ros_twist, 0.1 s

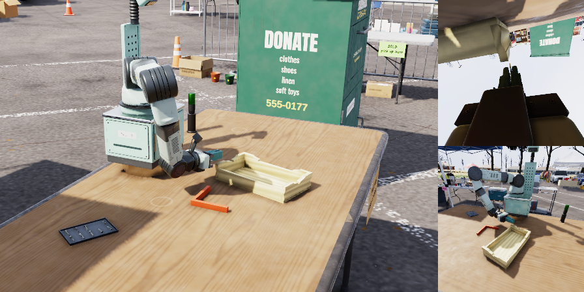R 288 18 96, 34 94 -10, -94 34 0, 6. Camera 987 -1631 770, -37 87 -34, 92 39 2

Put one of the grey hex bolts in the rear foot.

twist: {linear: {x: 0.009, y: -0.003, z: -0.012}, angular: {x: 0.00, y: 0.00, z: 0.00}}
gripper: {position: 0.000}
